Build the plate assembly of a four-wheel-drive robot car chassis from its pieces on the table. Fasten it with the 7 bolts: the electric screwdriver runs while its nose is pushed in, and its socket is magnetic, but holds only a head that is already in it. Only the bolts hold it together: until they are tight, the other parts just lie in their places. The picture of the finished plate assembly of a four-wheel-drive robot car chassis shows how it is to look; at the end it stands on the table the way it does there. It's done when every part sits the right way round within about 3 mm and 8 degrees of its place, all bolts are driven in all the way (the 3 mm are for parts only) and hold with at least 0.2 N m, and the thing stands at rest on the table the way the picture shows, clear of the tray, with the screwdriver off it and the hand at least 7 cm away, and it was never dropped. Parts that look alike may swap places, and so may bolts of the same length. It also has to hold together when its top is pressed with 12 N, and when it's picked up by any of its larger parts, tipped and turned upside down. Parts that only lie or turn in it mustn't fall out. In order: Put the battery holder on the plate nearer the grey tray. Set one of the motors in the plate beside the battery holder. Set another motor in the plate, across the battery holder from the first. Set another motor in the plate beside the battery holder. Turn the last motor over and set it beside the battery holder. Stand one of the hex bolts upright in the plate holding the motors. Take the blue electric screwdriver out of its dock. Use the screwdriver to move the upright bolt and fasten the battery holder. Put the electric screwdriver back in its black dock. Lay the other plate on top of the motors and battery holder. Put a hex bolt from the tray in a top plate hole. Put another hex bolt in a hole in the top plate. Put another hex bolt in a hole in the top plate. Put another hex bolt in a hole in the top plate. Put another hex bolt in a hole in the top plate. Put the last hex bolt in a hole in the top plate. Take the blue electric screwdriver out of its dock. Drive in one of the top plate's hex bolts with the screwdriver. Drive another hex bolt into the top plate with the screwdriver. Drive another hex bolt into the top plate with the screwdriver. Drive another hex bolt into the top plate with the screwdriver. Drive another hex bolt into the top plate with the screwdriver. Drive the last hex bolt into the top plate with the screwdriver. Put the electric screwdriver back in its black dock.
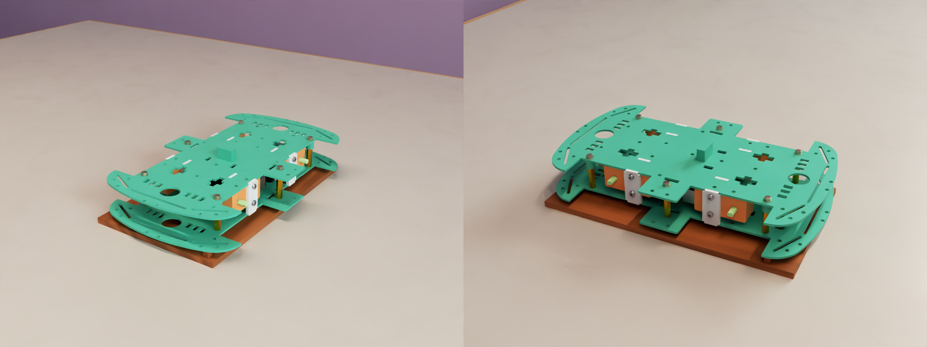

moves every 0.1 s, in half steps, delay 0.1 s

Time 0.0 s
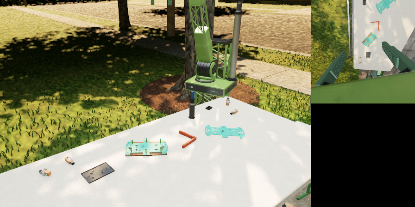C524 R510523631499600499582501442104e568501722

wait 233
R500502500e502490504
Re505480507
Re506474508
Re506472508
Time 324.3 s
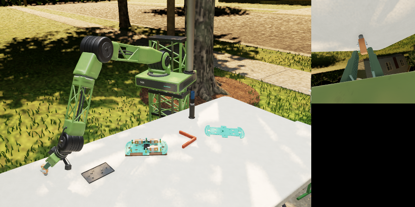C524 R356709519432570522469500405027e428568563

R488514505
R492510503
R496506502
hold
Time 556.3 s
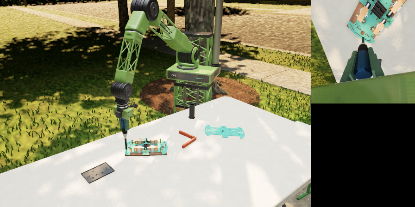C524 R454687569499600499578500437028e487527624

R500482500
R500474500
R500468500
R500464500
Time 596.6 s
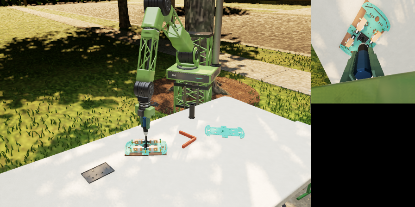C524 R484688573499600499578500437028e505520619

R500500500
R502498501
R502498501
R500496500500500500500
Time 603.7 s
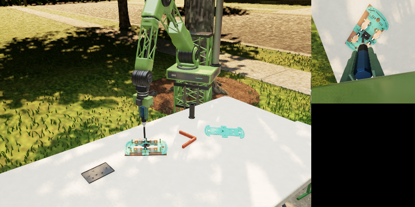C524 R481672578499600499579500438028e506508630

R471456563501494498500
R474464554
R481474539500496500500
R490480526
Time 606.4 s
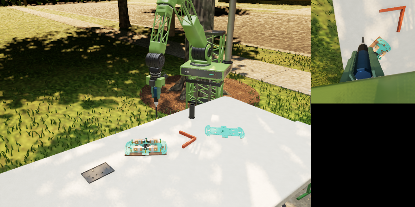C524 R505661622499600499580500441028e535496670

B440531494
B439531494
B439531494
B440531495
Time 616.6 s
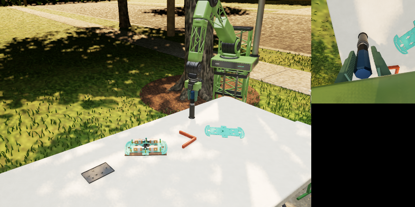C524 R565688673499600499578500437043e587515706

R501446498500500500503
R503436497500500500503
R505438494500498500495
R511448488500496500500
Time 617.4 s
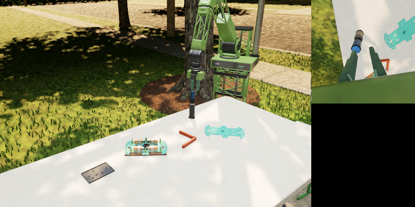C524 R570669667499600498581500441029e599502711

R545514449501486498495
R546528445500486500500
R548540446500484500497
R545550446500484500500
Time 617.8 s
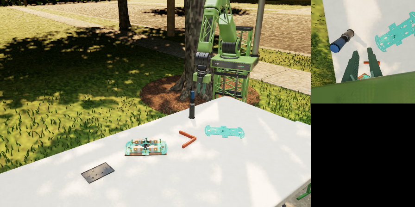C524 R580673655500600499587500451021e605508702

R543560448500486500500
R542564449500486500500
R544566450498486499500
R544566450498486499500
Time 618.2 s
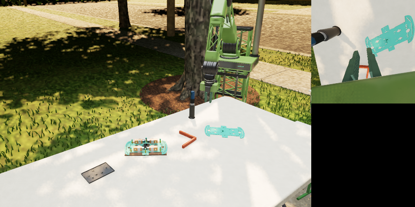C524 R589686643500600500592500461021e610521689

R544564450499486502503
R544564450499486502500
R542564452500488500496
R541566451498486499500
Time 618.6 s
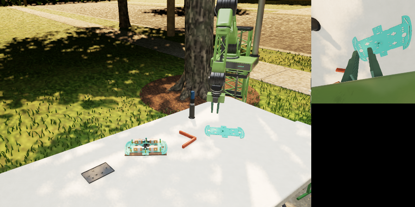C524 R599701632499600500596500471024e616534677

R539562452498486499500
R536552459500488500500
R529542467500492500500
R520528477498494499500
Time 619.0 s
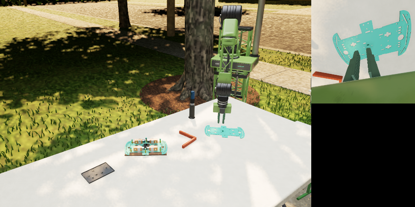C524 R607713622500600500598500480019e621546669

R511516488
R504504495
R501500498499500502500
R500500500
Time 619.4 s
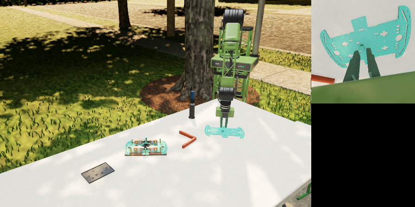C524 R610716620500600500598500482019e622548668

hold
hold
hold
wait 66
R500504500
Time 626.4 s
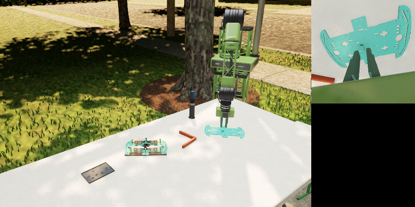C524 R610716620500600499598500482019e623548668

R500510500
R499520502
R497528503
R499528502
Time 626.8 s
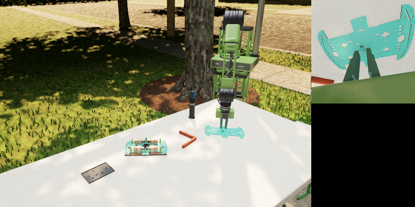C524 R609720620500600499598500482019e622550667

R499522502
R499514502
R500510500
hold
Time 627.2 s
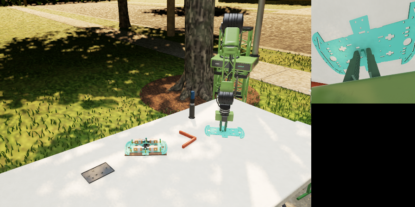C524 R609724620500600499598500482019e621555665

hold
R500500500500500500481
hold
hold
hold
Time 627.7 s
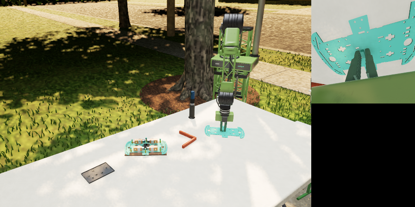C524 R609724620500600499598500482007e621555665

hold
hold
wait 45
R500498500
R500492500
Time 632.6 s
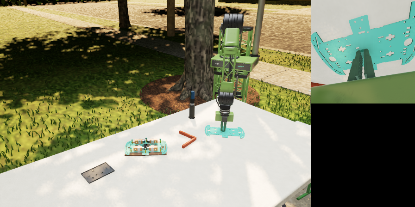C524 R609724620500600499598500482007e621555665

R493484499
R483476495500498500500
R467472492
R450470490500498500500
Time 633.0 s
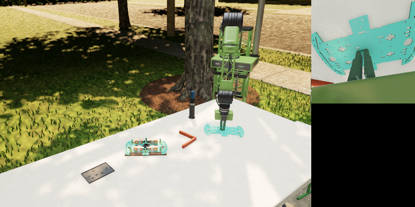C524 R606720620500600499599500483007e619552667

R434474490500496500500
R421480487500496500500
R415486484500494500500
R411488483500494500500
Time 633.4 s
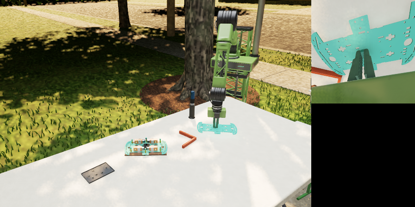C524 R591715617500600499599500486007e609551671

R410488482500496500500
R408488483500496500500
R407490485499494502500
R408490483499494502500
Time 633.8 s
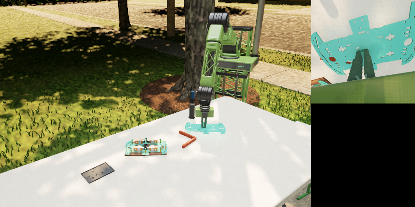C524 R571712614500600500599500490007e596555675

R408490483500494500500
R405488483500494500500
R407488485
R408492483499496502500
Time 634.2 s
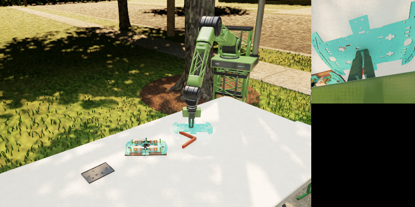C524 R550710610500600500600500494007e585561678

R414494483499494502500
R423494485500494500500
R441496488
R460498491
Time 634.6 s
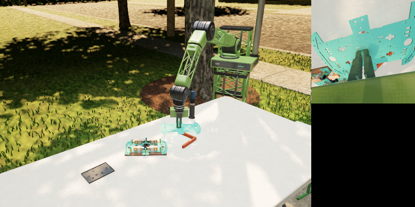C524 R531708607500600500600500498007e576569680

R478498494499498502500
hold
R499500502
hold
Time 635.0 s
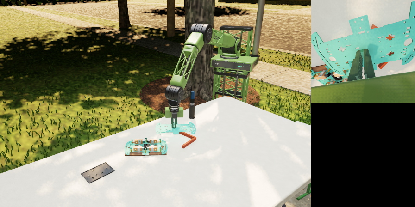C524 R527708606500600500600500499007e575570680

hold
hold
hold
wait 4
B505497500
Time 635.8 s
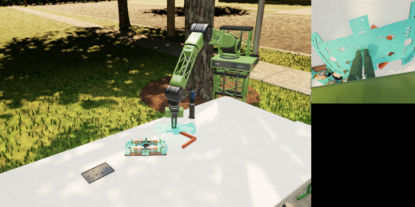C524 R527708606500600500600500499007e575570680

B515493500
B527488500
B538482500
B547478500
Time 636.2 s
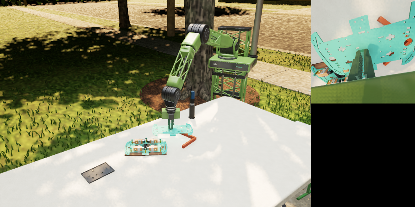C524 R518708600499600500600501499007e565570674

B552476501
B554475501
B554475500
B551476500
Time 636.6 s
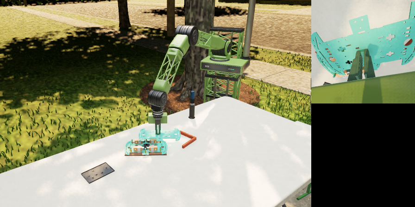C524 R499708586500600500600500499007e549570663

B545479500
B536484501
B525488501
B512493500
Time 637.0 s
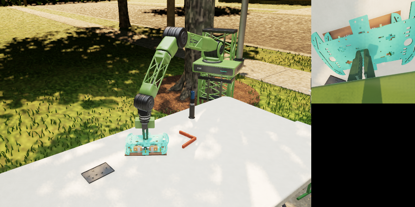C524 R481708574500600500600500499007e529570648

hold
hold
hold
hold
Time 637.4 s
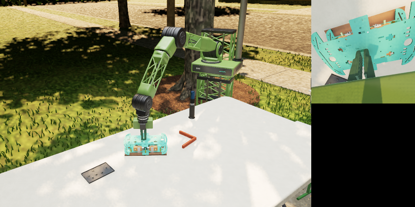C524 R481708574500600500600500499007e528570648

hold
hold
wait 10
R499500502
hold
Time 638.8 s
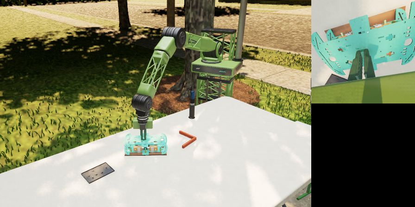C524 R481708574500600500600500499007e528570648

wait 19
R500502500
R503506500
R503512500
R500514500
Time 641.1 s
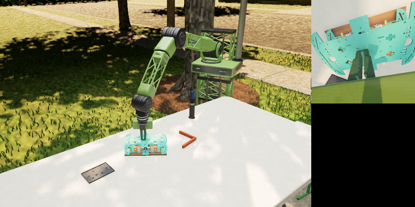C524 R481709574500600500600500499007e528571648

R500514500
R500510500498500499500
R501506498
R500504500
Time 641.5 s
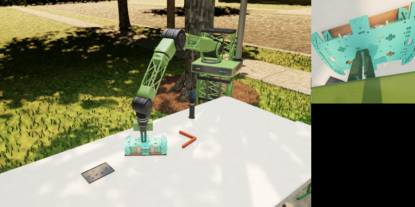C524 R481712574500600499600500499007e527573647

R500506500
R500504500
hold
R501502498
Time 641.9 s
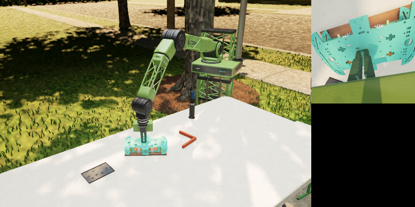C524 R481713574500600499600500499007e527573647

R500502497
hold
R500502497
hold
hold
